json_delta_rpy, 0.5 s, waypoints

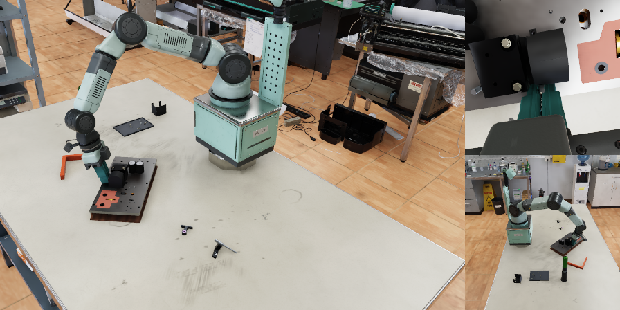R 486 -111 54, -18 18 -97, 70 72 1, 7. Camera 1001 1020 933, -59 -60 -54, -74 68 5

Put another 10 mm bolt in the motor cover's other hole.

{"arm": {"position": {"x": 1.3, "y": -0.7, "z": 4.4}, "grip": 0.13}}
